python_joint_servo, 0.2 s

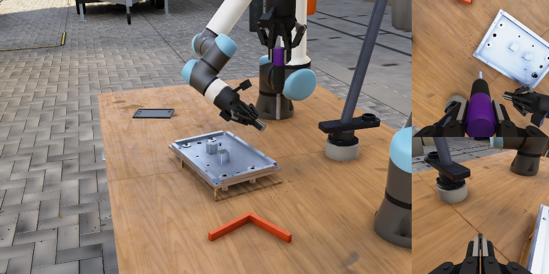R joints 6 2 137 93 47 30, 238 -101 854, -60 62 -51, 70 71 4, 2. L joints 42 -17 104 87 89 87, 239 69 1110, -1 -2 -100, 71 -71 1, 31. Camera 708 1235 1393, -21 -90 -38, -97 24 -4
right.servo_j([0.110, 0.042, 2.396, 1.626, 0.823, 0.530])
right.gripper.move(0.002)
left.servo_j([0.736, -0.293, 1.812, 1.520, 1.546, 1.521])
left.gripper.move(0.031)

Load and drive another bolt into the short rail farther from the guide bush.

right.servo_j([0.044, 0.195, 2.313, 1.358, 0.786, 0.291])
right.gripper.move(0.000)
left.servo_j([0.735, -0.292, 1.810, 1.517, 1.546, 1.520])
left.gripper.move(0.000)
